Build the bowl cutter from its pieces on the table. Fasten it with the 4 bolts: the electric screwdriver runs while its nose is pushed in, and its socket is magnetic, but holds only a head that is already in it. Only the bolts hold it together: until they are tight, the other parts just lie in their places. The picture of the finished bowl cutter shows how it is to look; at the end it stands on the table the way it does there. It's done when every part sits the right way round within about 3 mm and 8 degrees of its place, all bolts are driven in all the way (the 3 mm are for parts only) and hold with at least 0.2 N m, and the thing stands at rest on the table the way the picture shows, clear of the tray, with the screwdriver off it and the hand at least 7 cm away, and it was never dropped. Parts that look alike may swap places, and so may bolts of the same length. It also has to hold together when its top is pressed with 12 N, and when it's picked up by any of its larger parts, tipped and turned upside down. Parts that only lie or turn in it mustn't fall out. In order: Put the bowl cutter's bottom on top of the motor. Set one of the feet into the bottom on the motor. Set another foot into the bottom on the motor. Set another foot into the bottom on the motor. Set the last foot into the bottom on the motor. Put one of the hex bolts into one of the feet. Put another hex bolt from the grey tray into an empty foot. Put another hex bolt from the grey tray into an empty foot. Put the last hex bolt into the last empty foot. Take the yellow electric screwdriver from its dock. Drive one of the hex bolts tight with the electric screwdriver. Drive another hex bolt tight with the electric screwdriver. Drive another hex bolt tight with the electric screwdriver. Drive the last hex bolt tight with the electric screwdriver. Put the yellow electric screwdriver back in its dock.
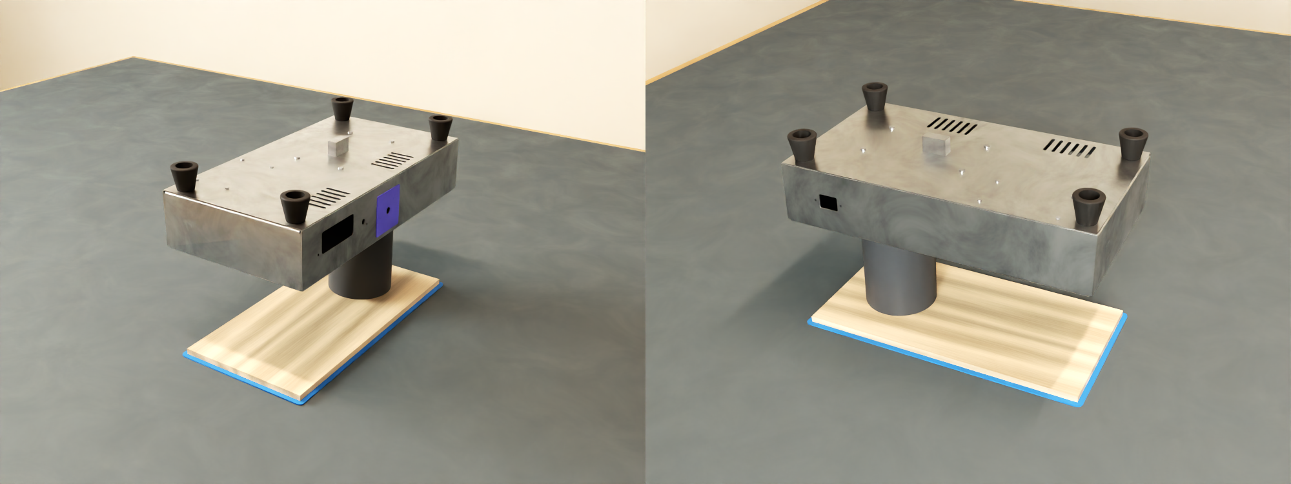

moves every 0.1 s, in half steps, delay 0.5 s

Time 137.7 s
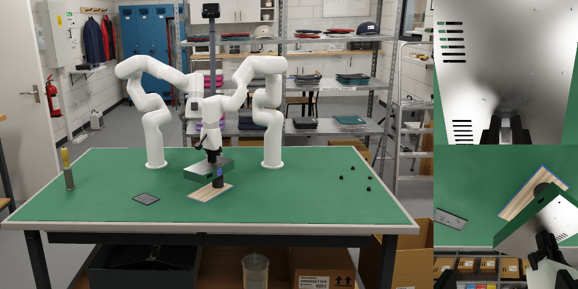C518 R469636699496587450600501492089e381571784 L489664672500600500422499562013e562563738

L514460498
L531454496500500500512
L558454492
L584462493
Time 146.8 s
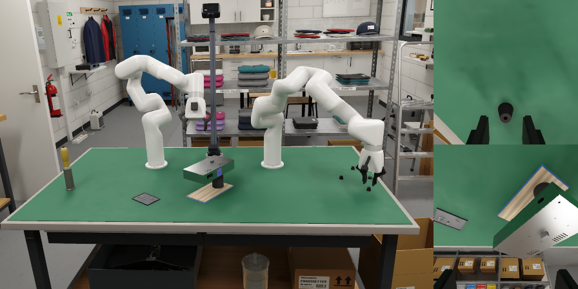C518 R469636699496587450600501492089e381571784 L672693656500600500422500563034e588582698

hold
hold
L500500500500500500476
hold
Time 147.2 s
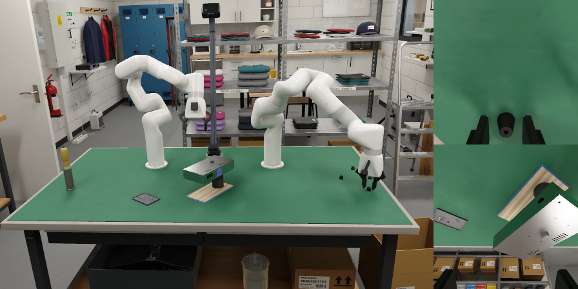C518 R469636699496587450600501492089e381571784 L672697656500600500422500563034e589584697

hold
hold
hold
hold
hold
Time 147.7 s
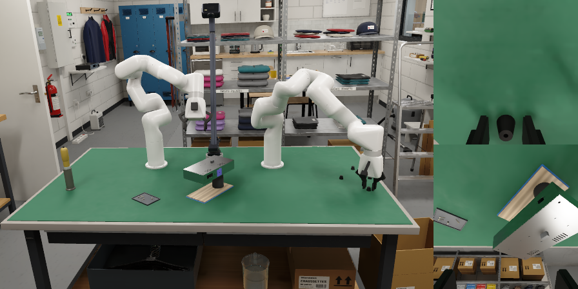C518 R469636699496587450600501492089e381571784 L672698656500600500422500563034e589584696

L499500499500500500493
hold
hold
hold
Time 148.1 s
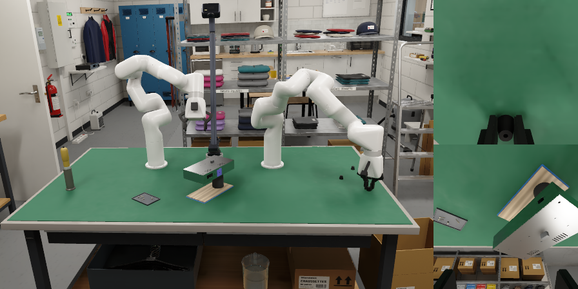C518 R469636699496587450600501492089e381571784 L672698656500600500422500563016e589584696

hold
hold
hold
hold
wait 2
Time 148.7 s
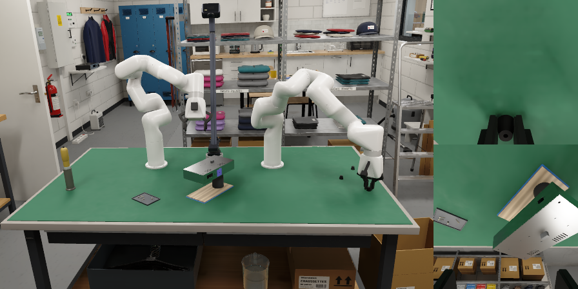C518 R469636699496587450600501492089e381571784 L672698656500600500422500563016e589584696

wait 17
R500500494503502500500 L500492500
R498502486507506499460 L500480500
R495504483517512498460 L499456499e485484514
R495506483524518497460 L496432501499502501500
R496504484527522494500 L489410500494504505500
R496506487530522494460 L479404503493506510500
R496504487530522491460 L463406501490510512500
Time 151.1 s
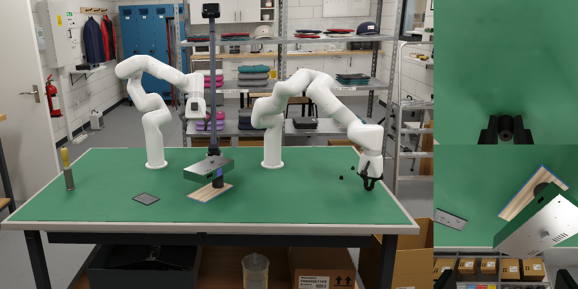C518 R469636698495587452600501491089e381571784 L671697656500600500422500563016e589584697

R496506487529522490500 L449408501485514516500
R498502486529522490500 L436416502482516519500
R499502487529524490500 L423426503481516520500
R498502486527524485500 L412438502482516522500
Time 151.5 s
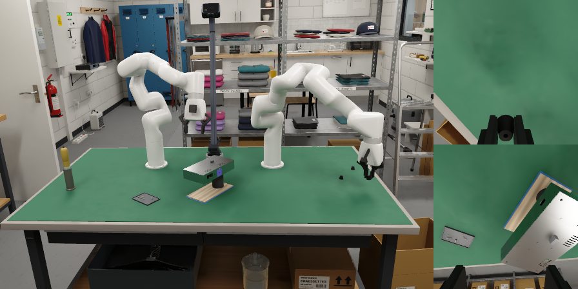C518 R468637695493595469597500477069e387567778 L670681656498600496423501564016e586577703

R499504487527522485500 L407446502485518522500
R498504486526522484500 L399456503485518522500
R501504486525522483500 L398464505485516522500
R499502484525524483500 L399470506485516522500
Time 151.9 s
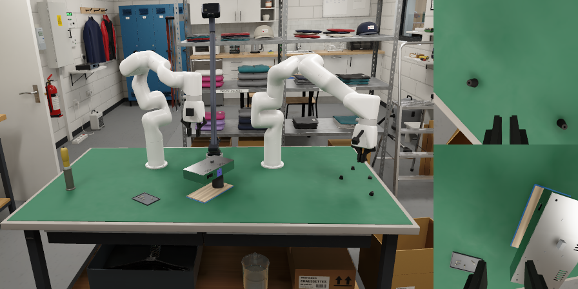C518 R468638692496600492592501461034e393564772 L658662656486598485430501572009e583568720

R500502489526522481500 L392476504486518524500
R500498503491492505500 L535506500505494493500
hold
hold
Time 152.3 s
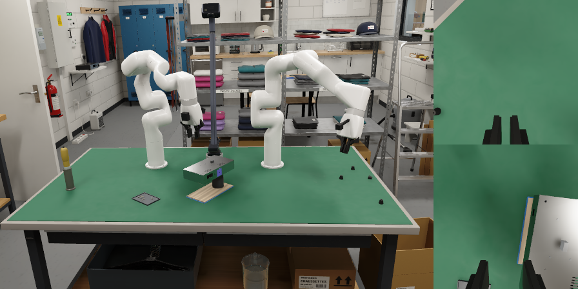C518 R468638689508599512584500446034e397563766 L637651657469592476439501580008e581563739

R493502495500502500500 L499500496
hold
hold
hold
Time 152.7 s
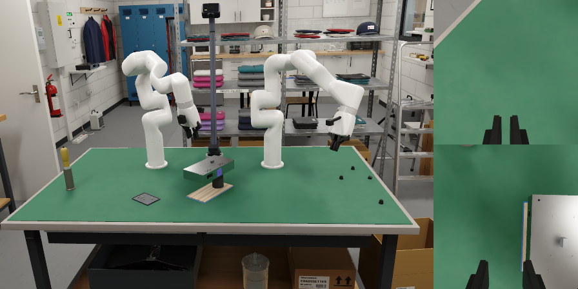C518 R468638688511598516582500443034e399562763 L633650657466590474442501581009e580562747

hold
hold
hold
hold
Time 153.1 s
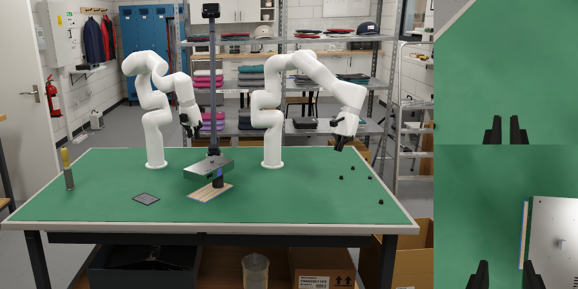C518 R468638688511598515582500443034e398563764 L633650657466590474442501581009e581562744

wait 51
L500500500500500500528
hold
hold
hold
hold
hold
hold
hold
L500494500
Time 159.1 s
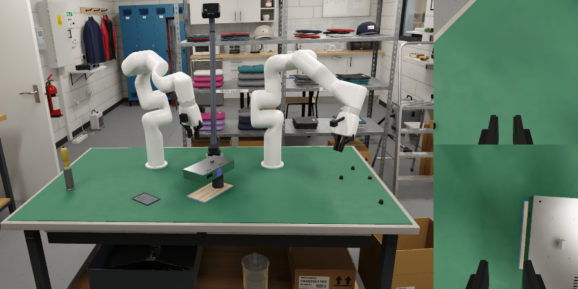C518 R468639688511598515582500443034e398563764 L633650657466590474441501581020e581562744

L500484500
L504472496
L513468488501502499500
L529476473504504496503
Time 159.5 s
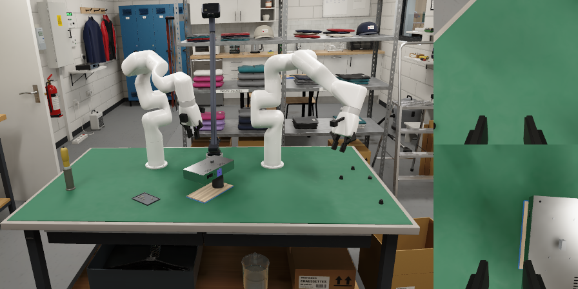C518 R468639688511598515582500443034e398563764 L633650657466590474441501581036e581562744

L550490454506508492503
L566510442507510490503
L573526438509512486495
L573540441510514485500
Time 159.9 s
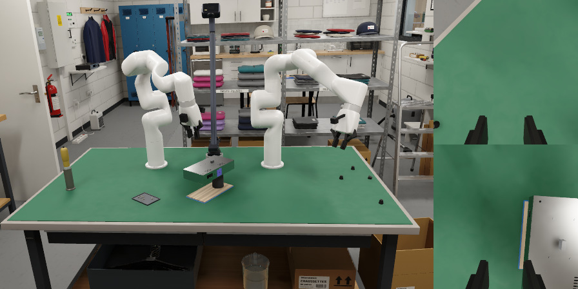C518 R468638688511598515582500443034e398563764 L634645657466590474442501581037e581562745

L570548438508514485500
L569560445508514485506
L563568450506514483500
L553578454506514483500
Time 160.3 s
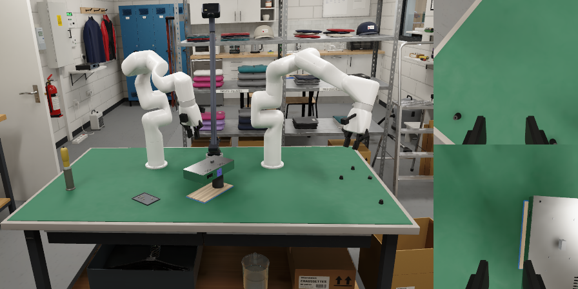C518 R468638688511598515582500443034e398563764 L645645646471594481447501585039e582565728

L548586461506512483500
L539590469505512482500
L532594476504514480500e500546459
L522592482503512483500
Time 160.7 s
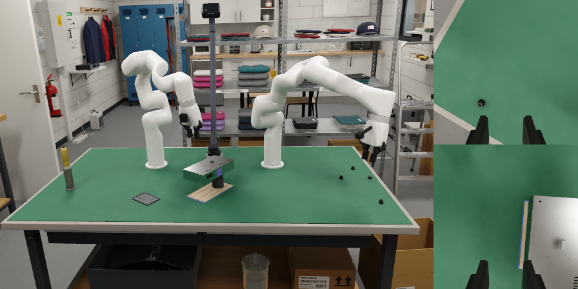C518 R468639688511598515582500443034e398563765 L661656634480598491457500590035e588577705

L513580491503508486500
L509562495500506489500
L502548496
L501530501
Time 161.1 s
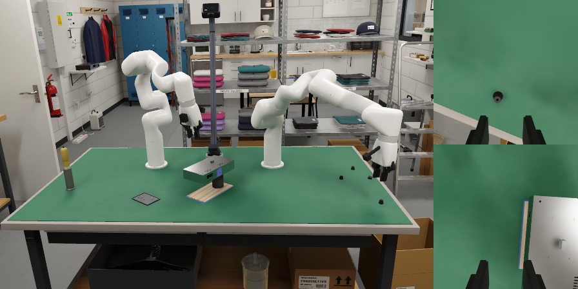C518 R468639688511598515582500443034e398563764 L670675626491600497466500594035e594589693

L501516501
L500512500
L500506500
hold
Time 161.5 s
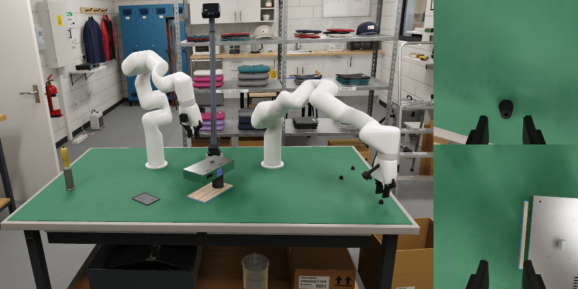C518 R468638688511598515582500443034e398563764 L673692624499600500473499596035e594597687

hold
hold
hold
hold
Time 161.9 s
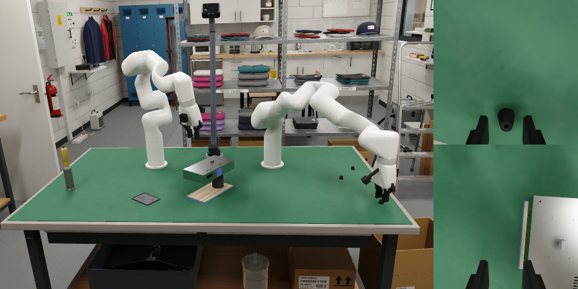C518 R468638688511598515582500443034e398563764 L673696624500600500472500596035e594599686

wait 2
L499504501
L497510500
L497512500
L499510501
L501506501501500499500
L503506500
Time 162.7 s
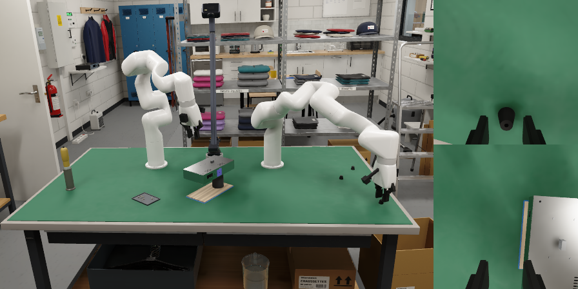C518 R468639688511598515582500443034e398563764 L673695624500600500472500596035e594599686

hold
hold
L500500500500500500475
hold
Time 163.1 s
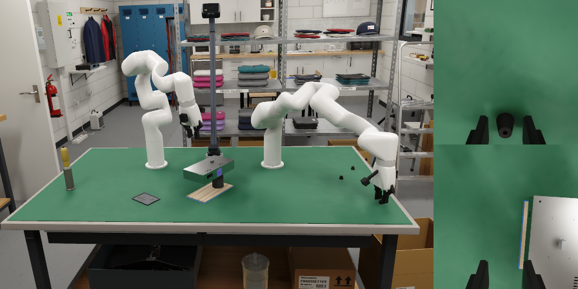C518 R468639688511598515582500443034e398563764 L673698624500600500472500596035e594599686

hold
hold
hold
hold
hold
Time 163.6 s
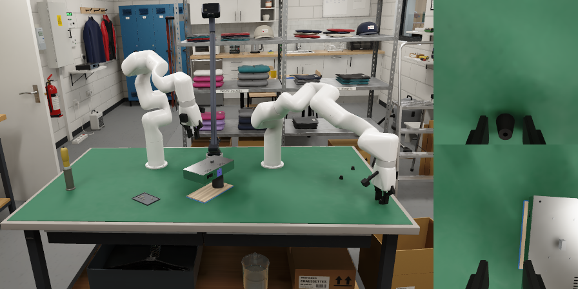C518 R468639688511598515582500443034e398563764 L673698624500600501472500596035e594600686

hold
L500500500500500500493
hold
hold
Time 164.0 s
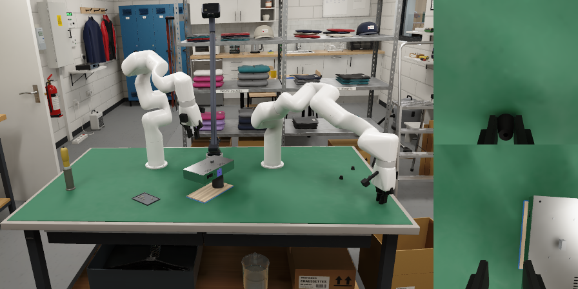C518 R468639688511598515582500443034e398563764 L673698624500600501472500596016e594600685

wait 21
R499496499501502499500 L500492500
R500490494506506495500 L500480500
R499488490513512491500 L499456501499500501500
R500492489519518485500 L494432503e488472514
R501496486521522481500 L487412504498502507500
R501498483522522480500 L474402507498504513500
R502502485522522480500 L465404516497504517500
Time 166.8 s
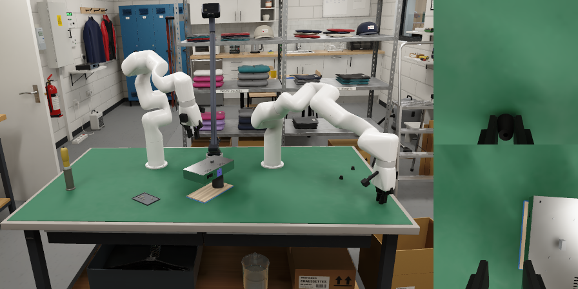C518 R468638688511598515582500442034e398563764 L673698624500600501472499596016e594600686

R502502485519522477500 L450408516495504521500
R502502485518522475500 L433420521495506527500
R501504486518522475500 L420432525496506528500
R502504485517522474500 L411438528496506528500e479460542
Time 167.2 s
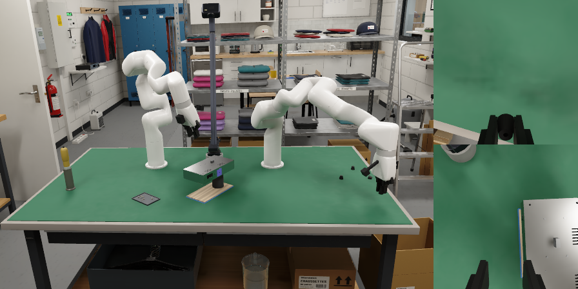C518 R468636686524594525574499432034e400562762 L671684624498600499473500596016e592594689

R502504485517522474500 L408448528496506528500
R501504483515524472500 L402458533496506528500
R502504485512522472500 L401464534496506528500
R505504485512522472500 L398470531498508527500
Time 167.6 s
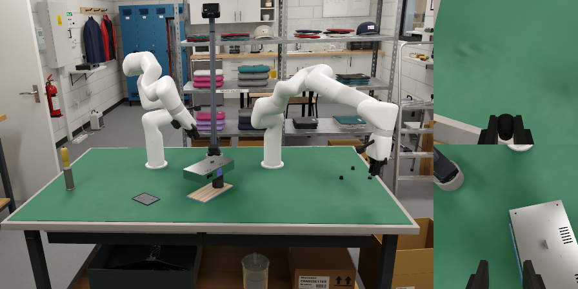C518 R469637682543584533562499421034e402562758 L661665628484599495476501597016e590583698

R505504485512522472500 L400476533498508527500
R503502483510522472500 L397478533498506527500
R505504485508522471500 L397482533498506527500
R505506485507524469500 L391484530498508527500
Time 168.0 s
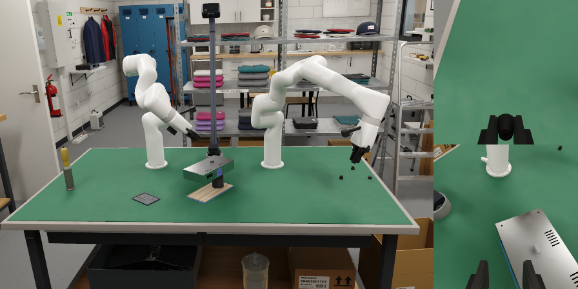C518 R469637679564569533547499412034e402562756 L641653634465593492480501598016e586574709

R505504485505524470500 L395486531498506527500
R506500483504522469500 L396490528498506527500
R508504485504522469500 L394492530498506527500
R509504486503524470500 L393492528498506527500
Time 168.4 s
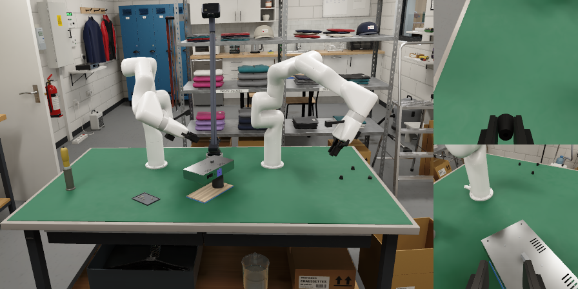C518 R470638675581552527532499405034e402562754 L620647641447584492485500599016e582567721

R510502488501522469500 L397490527498506527500
R513502488500522470500 L396492526499506528500
R517502492500520473500 L397494524499504525500
R521500494499514482500 L397496524499506525500
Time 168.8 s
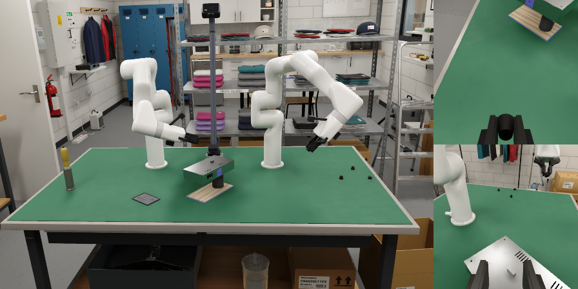C518 R471638671594530514515498401034e403562752 L596644648431572493490500599016e579564732

R523502498500506492500 L396496526498506527500
R520498498 L394498524499506528500
R516500499 L397498521500504527500
R510500499 L393498523500504527500
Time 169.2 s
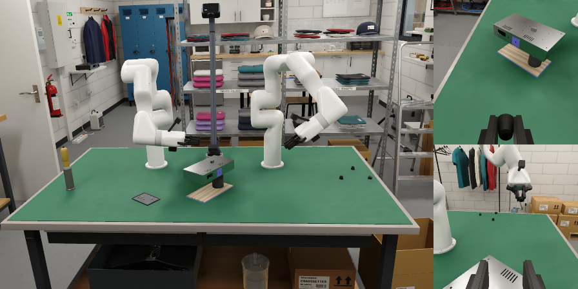C518 R474639668600509498498498400034e405563749 L573642653418557495495500600016e578562741

L395498519499504525500
L393498517500506527500
L396498514502504526500
L395498516502504526500
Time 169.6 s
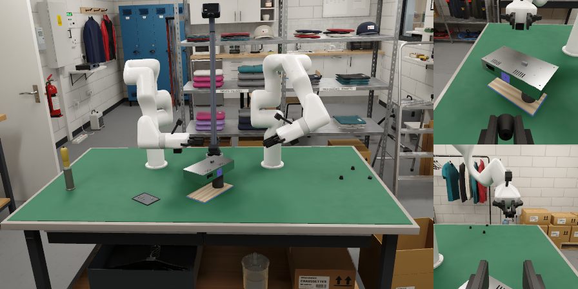C518 R478639667600500492492499400034e407563747 L550641658408540499499500600016e577562745

L397498516502504523500
L406498513501502518500
L415500511500500511500
L433500504500500506500
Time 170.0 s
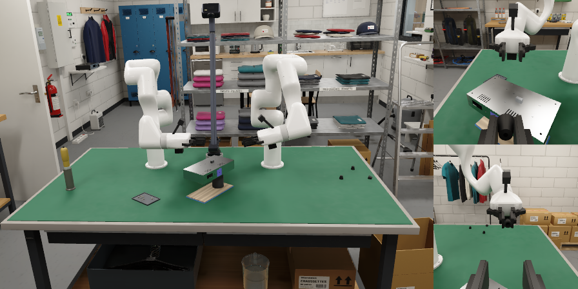C518 R479639667600500492492499400034e408563747 L526640662402521504504501600016e575562743

L453500502500500503500
L465500503
L472500502
L477500502
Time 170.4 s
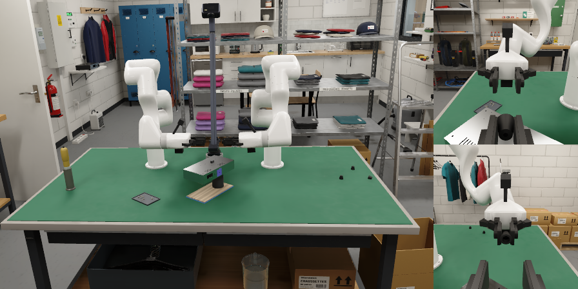C518 R479639667600500492492499400034e408563747 L504640666400504508508500600016e572563736

L486500499
L493500501
hold
hold
